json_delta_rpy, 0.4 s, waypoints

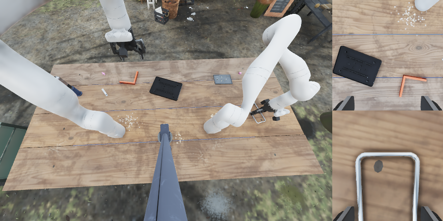R 152 -702 19, 1 -1 -100, -23 97 -1, 85. L 347 145 383, 0 0 -100, 0 100 0, 85. Camera -104 -3 800, 36 -2 -93, -5 -100 0

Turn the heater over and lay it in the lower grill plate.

{"right": {"position": {"x": 0.1, "y": 0.8, "z": -3.6}}}
